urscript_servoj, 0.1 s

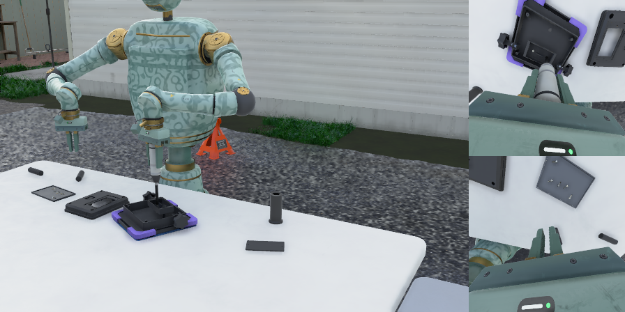R joints 46 55 -66 121 94 -109 66, 351 -242 161, 0 0 -100, 50 -87 0, 11. L joints 55 44 -63 107 102 -117 79, 432 220 196, 1 0 -100, -26 -97 0, 34. Torso joints 409. Base. Camera 1780 1327 742, -82 -49 -29, -51 86 -1
servoj([0.8038, 0.9535, -1.1439, 2.1147, 1.6459, -1.8952, 1.1480]) # right
rq_move(230) # right
servoj([0.9639, 0.7702, -1.0968, 1.8654, 1.7886, -2.0439, 1.3825]) # left
rq_move(176) # left
set_torso([0.409])
set_base([0.000, 0.000, 0.0000])

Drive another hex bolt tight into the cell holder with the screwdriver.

servoj([0.8053, 0.9526, -1.1439, 2.1138, 1.6475, -1.8966, 1.1486]) # right
servoj([0.9563, 0.7701, -1.0973, 1.8668, 1.7775, -2.0379, 1.3806]) # left
rq_move(255) # left
set_base([0.000, 0.000, -0.0001])
